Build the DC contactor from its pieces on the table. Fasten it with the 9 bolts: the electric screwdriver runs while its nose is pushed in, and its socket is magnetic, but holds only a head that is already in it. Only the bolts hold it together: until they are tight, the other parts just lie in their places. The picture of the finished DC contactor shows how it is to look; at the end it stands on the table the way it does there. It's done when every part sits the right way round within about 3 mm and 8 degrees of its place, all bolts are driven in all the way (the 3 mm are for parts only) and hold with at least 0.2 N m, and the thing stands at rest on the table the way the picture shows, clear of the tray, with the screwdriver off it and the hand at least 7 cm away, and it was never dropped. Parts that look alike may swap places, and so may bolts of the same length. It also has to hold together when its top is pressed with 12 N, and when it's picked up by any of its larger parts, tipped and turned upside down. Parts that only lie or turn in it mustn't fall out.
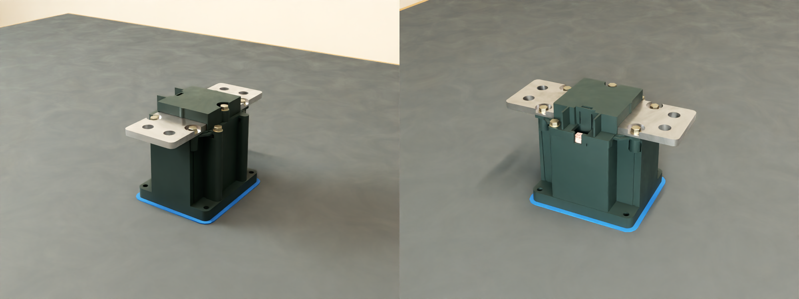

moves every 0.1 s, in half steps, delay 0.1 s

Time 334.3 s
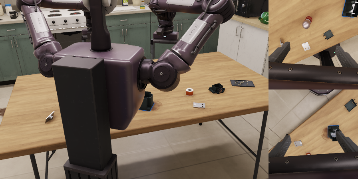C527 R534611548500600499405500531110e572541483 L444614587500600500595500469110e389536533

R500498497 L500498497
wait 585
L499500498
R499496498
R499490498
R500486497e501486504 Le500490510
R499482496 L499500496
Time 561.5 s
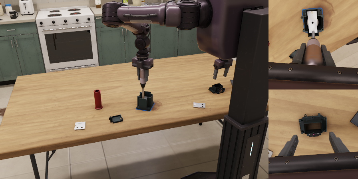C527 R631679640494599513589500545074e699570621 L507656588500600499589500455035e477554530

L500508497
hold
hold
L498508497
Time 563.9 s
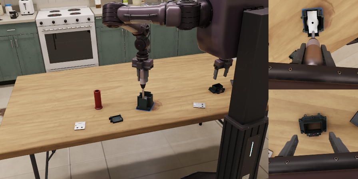C527 R631679640494599513589500545074e699570621 L507657588500600499589500455035e477554530

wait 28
L500508497
L499506498
L499502498
L499496498
L500486497
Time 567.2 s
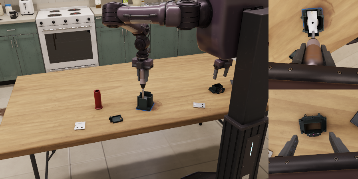C527 R631679640494599513589500545074e699570621 L507657588500600499589500455035e477554530

L500474497
L496458498
L489448498
L477448499
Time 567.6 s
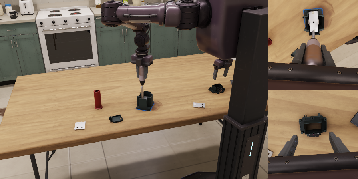C527 R631678640494599513589500545074e699570621 L506650588499600500589501455035e476552528

L456452504
L440460505
L426468505
L413472505e501486487
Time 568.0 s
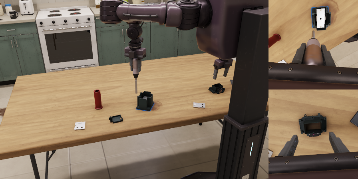C527 R631678640494599513589500545074e699570621 L495641589499600500589500455035e476549523

L407472504501500502500
L407470504
L406474505e502478513
L404476509
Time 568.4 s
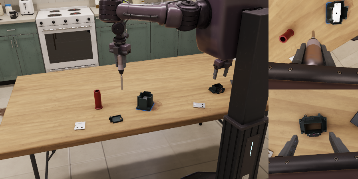C527 R631678640494599513589500545074e699570621 L474635591499600500589501455035e476547520

L402476513
L405480508
L410480507
L420486504e508492550
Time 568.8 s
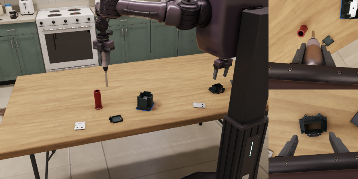C527 R631679640494599513589500545074e699570621 L452631594499600500589501455035e476544525

L439500504
L458516503
L478536500
L492550499
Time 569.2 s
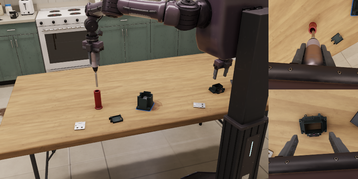C527 R631678640494599513589500545074e699570621 L439634595499600500589501455035e478544533

L500558497
L502562496
L505564497
L506564498
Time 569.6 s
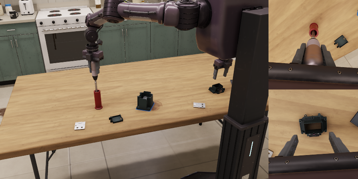C527 R631678640494599513589500545074e699570621 L438648595499600500589501455035e478550536

L503554498
L500542497
L500524497
L500510497
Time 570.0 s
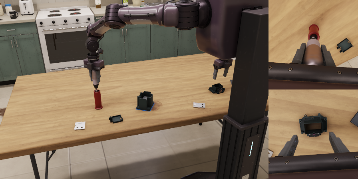C527 R631678640494599513589500545074e699570621 L438660595499600500589501455035e479557540

L502502496
hold
hold
hold
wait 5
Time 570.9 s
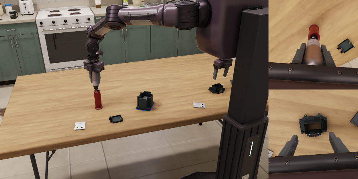C527 R631678640494599513589500545074e699570621 L438661595499600500589501455035e479558540

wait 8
L506498501499500498500
L507502503
L507506503
L504506499500500500500
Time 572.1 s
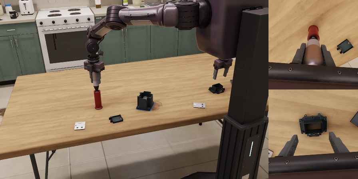C527 R631678640494599513589500545074e699570621 L438662595500600499589500455035e480559542

L503506498
L503506498
L503506500
L503504500
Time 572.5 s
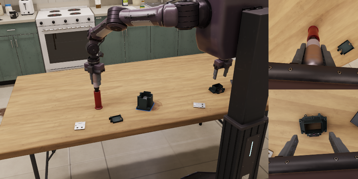C527 R631678640494599513589500545074e699570621 L438665595500600499589500455035e480560543

L503504498
L505504497
hold
hold
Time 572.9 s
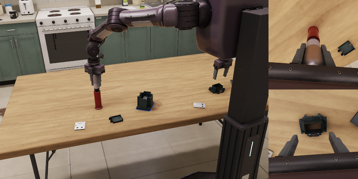C527 R631678640494599513589500545074e699570621 L438666595500600499589500455035e481561544

L503496500
hold
hold
hold
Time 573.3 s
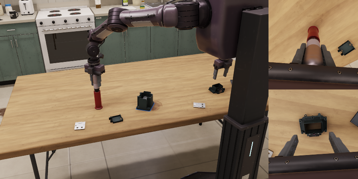C527 R631678640494599513589500545074e699570621 L438666595500600499589500455035e481561544

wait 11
L504498499502500499527
hold
hold
hold
hold
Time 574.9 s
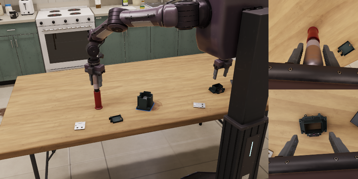C527 R631678640494599513589500545074e699570621 L439666596500600499589499455054e481562544

hold
hold
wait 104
R502500499
R502506499 L502492496
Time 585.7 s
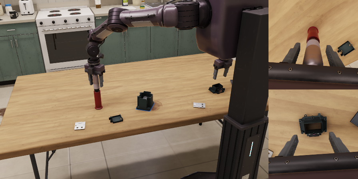C527 R631678640494599513589500545074e699570621 L439666596500600499589499455062e481562544

R500514497 L502482496
R500524500 L503466498
R500534503 L503452498
R501540504 L503440498
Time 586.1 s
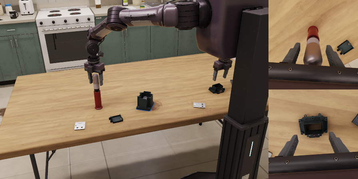C527 R631682640494599513589500545074e698571622 L439663595500600500589500455062e480559542

R501536504 L504436499
R500526503 L504436499
R500516503 L507444500
L504460499
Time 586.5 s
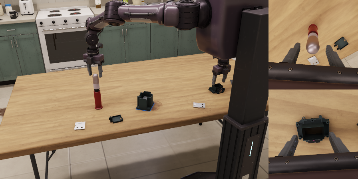C527 R631690642494599513589500545074e695575623 L439649596500600500589500455062e478553538

L502476499
L502488499
hold
hold
